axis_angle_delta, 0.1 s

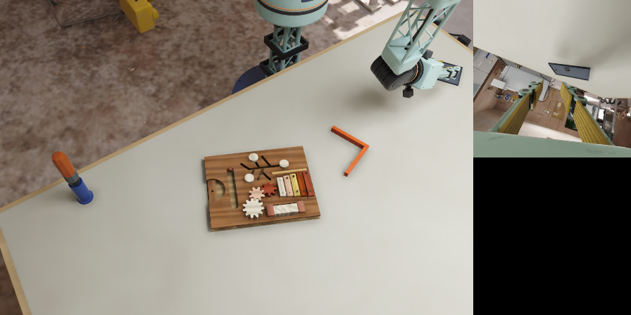R 611 173 103, 0 89 -45, -97 -11 -22, 50. Base. Camera 1098 -937 1103, -47 29 -83, 54 84 -1

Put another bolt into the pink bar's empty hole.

position: -0.2 4.6 -1.2; rotation: 0.35 0.84 -0.42 9.5
